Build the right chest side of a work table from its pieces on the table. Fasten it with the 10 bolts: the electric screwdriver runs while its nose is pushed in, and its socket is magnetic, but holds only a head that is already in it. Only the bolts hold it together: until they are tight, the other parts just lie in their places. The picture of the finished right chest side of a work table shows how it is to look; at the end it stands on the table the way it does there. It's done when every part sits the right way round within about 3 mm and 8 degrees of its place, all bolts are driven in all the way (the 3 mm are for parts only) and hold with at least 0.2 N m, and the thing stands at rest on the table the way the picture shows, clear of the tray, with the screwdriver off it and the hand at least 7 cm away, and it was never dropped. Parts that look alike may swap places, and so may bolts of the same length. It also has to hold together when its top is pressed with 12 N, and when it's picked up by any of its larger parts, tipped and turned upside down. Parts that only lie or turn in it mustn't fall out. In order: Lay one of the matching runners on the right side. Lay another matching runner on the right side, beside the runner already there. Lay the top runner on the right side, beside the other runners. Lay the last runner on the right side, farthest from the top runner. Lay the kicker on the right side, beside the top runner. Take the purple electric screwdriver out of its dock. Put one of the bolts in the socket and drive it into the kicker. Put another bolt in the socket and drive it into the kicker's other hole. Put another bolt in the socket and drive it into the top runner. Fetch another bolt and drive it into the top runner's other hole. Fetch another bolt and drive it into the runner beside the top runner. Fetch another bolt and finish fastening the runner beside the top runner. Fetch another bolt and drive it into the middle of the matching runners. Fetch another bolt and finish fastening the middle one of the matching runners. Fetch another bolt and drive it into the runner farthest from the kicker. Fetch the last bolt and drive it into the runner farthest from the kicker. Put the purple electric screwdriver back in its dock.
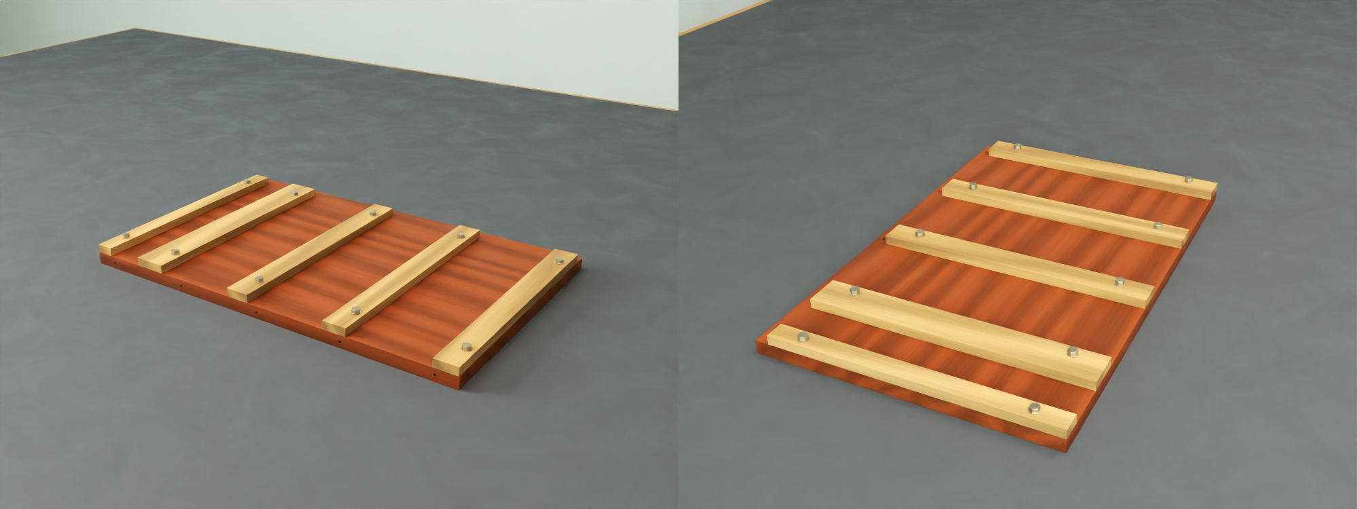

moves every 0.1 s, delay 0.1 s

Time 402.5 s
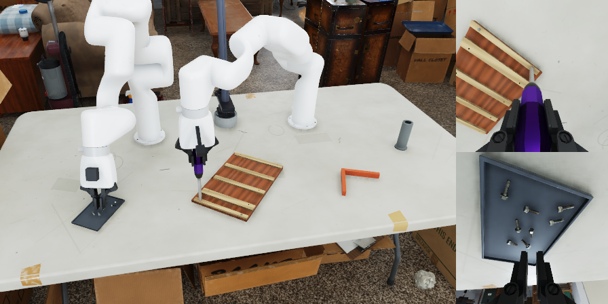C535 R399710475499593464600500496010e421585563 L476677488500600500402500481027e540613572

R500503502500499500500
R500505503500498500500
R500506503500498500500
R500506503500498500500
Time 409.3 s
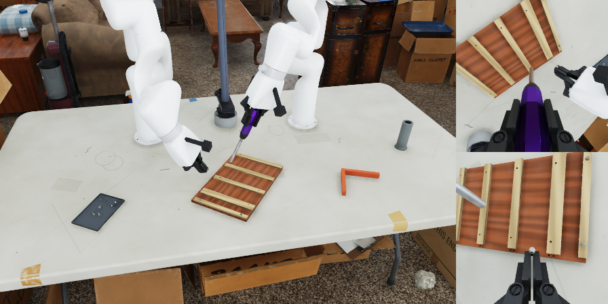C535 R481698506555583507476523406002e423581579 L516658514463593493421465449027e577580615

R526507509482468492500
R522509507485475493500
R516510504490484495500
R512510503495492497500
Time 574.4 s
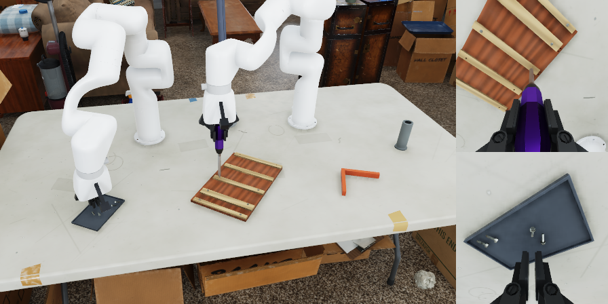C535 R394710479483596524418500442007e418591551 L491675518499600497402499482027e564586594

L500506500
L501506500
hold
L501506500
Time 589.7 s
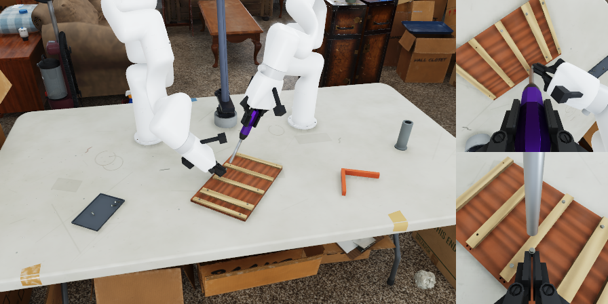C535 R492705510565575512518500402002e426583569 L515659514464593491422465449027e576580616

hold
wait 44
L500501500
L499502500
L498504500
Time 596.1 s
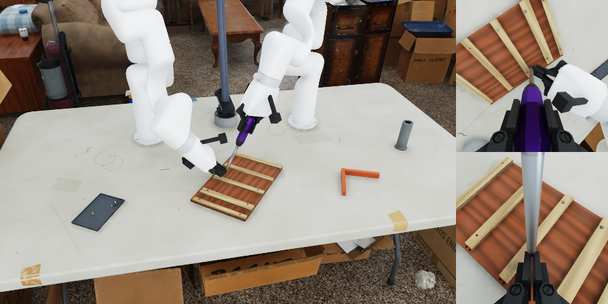C535 R493705510565575512518500402002e426583569 L513665513464593491422465449027e575580613

L500501500
hold
L500502500
L499501500
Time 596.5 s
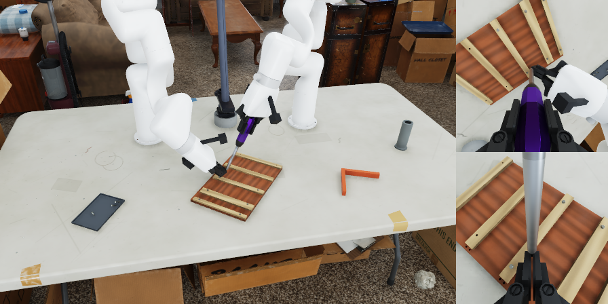C535 R492705510565575512518500402002e426583568 L512665513464593491422465449027e575580613

R500499500 L500499500
hold
hold
hold
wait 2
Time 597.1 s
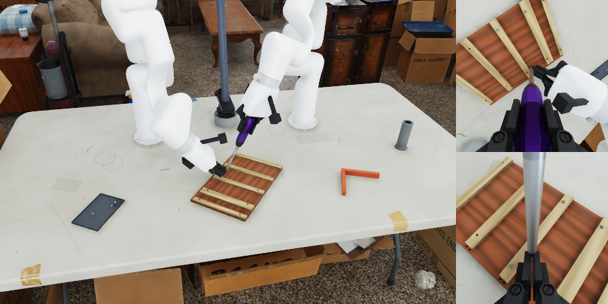C535 R492705510565575512518500402002e426583569 L512665513464593491422465449027e575580613

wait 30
L500500500499502500500
L500500500496509499500
L500501500494515499500
L500500500493518499500
L499500500493518499500
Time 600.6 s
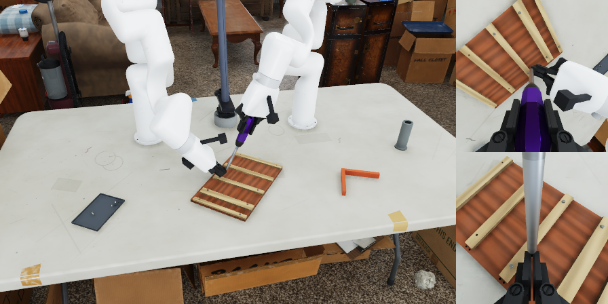C535 R492705510565575512518500402002e426583569 L512665513463592491415462464027e575580613

L498500500493517498500
L499500500493517498500
L500500500493518499500
L500500500493518499500
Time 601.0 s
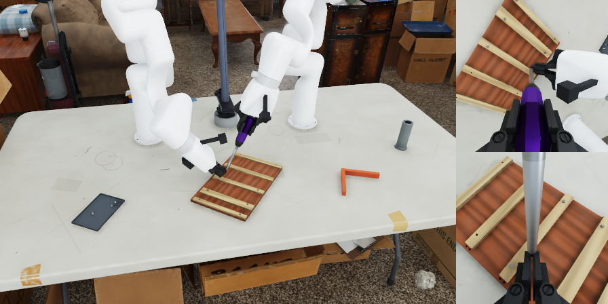C535 R492705510565575512518500402002e426583569 L512665513463592491408462492027e575580612

L499499500493518499500
L499499500493515499500
L500499500496509500500
hold
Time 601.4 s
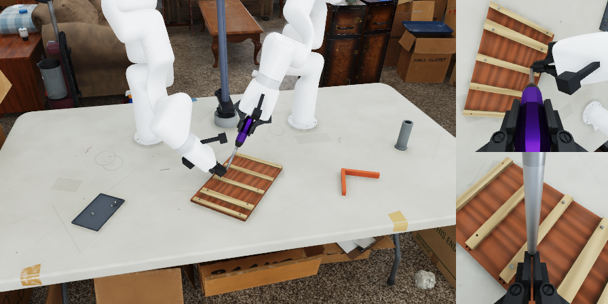C535 R492705510565575512518500402002e426583569 L512665513462592491408464518027e575580613

hold
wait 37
R500501500500500500514
R500501500500500500504
hold
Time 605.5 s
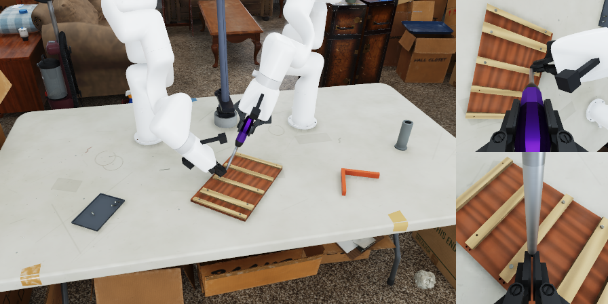C535 R492705510565575512518500402002e426583569 L512665513462592491409464519027e575580612

hold
hold
hold
hold
R497496499 L500496503501499499500
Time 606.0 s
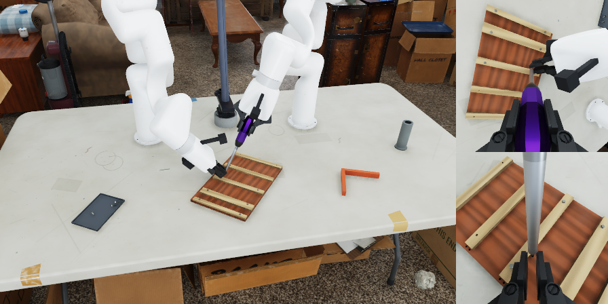C535 R492705510565575512518500402010e426583568 L512665513462592491409464519027e575580613

R491490498501501501500 L500491507502497497500
R483486495506508503500 L494490517503493493500
R476485493512515506500 L487495528505489488500
R471487490518523508500 L481502535506485485500
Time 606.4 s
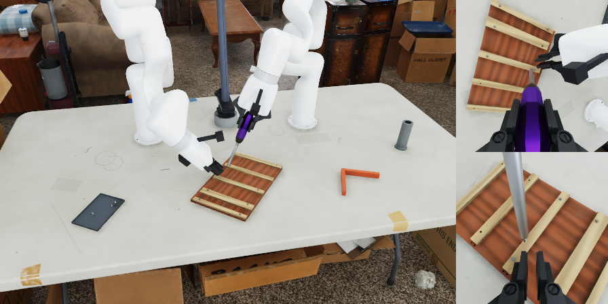C535 R487701509564576512510507401010e424582574 L511663519470595492405471511027e575580617

R469491488521529510500 L480505535506483484500
R469496488523532511500 L481507532505486485500
R469498486522533512500 L484508526503489488500
R469501486521533511500 L490508515502492492500
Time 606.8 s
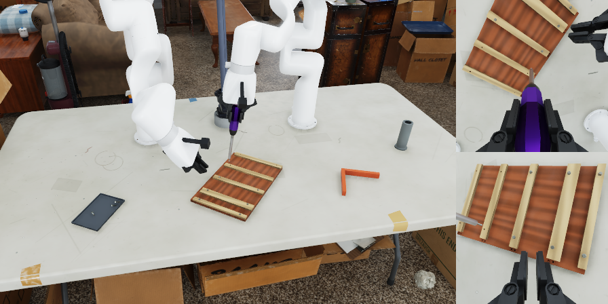C535 R475697505558581510471532410010e422581577 L503665532491599495401491490027e573580617

R469502486520534511500 L493508509502495495500
R470503487520534511500 L498506503
R470503486519536511500 L498504501
R468504485517537511500 L500504500
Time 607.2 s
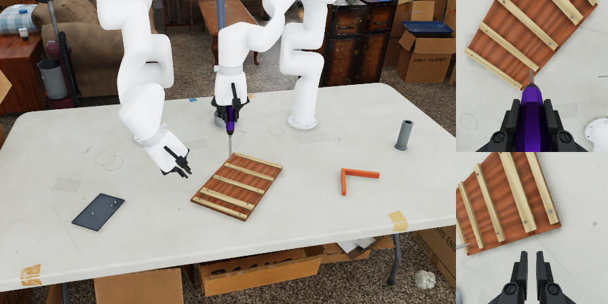C535 R462698499549587509427546449010e421581576 L500668536500600497402499481027e572580613

R470504486516537511500
R469503485516537510500
R470503486515537510500
R470504485514538510500
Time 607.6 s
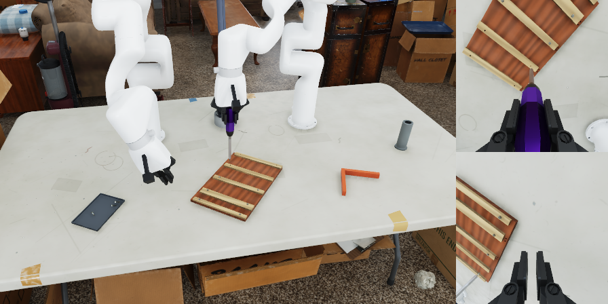C535 R447700492538592507408537516010e419582573 L500669536500600497402499481027e571580613

R471503484512538509500
R470504486511538509500
R470504486510539509500
R469505485510540510500
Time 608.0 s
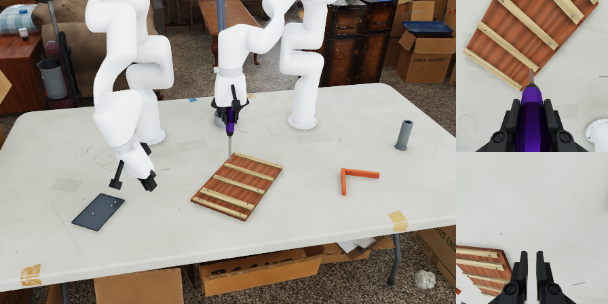C535 R434701486529596505430518569010e418583569 L500669536500600497402499481027e571580613

R468505485509540509500
R470503486507539508500
R468504487506540509500
R470504486505540508500
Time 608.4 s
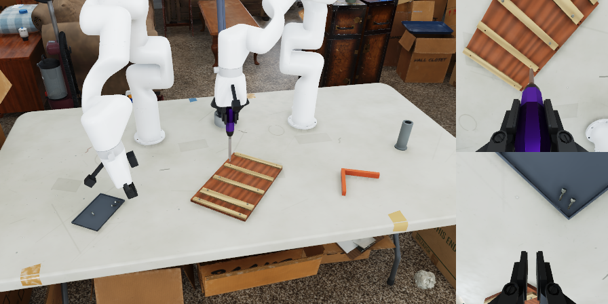C535 R422703480520598503474502597010e418584565 L500669536500600497402499481027e571580613

R470505487505541508500
R468505486503541508500
R470507486502540508500
R472509488501537507500
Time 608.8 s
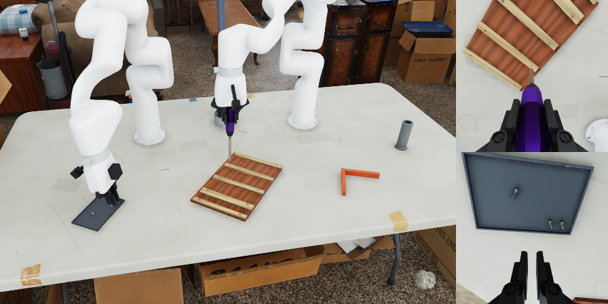C535 R406705473508600501541496591010e418587559 L500669536500600497402499481027e571580613

R478509490500530505500
R483510492500522504500
R489511495500514503500
R495510497499508502500
